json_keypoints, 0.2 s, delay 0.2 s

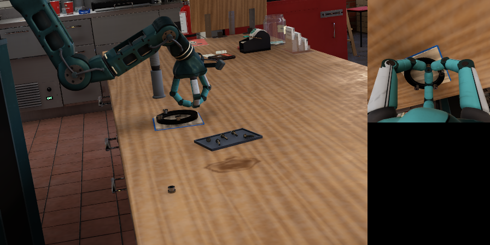R 441 241 807, 0 2 -100, -47 -88 -2, 13, tips 0 -15 136, 12 7 136, -12 7 137. Base. Camera 995 -1219 1194, -36 89 -27, 93 35 -11
{"arm": {"points": [440.8, 238.6, 926.8, 448.5, 255.5, 807.1, 433.2, 226.8, 806.5], "thumb": [0.0, -15.2, 135.9], "index": [12.4, 7.1, 136.4], "middle": [-12.3, 7.1, 136.6]}, "base": [0.0, 0.0, 0.000]}

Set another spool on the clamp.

{"arm": {"points": [432.0, 257.5, 906.1, 436.8, 269.7, 786.4, 427.4, 252.0, 785.9], "thumb": [0.0, -13.8, 135.0], "index": [10.4, 4.1, 134.4], "middle": [-10.5, 4.2, 134.8]}}
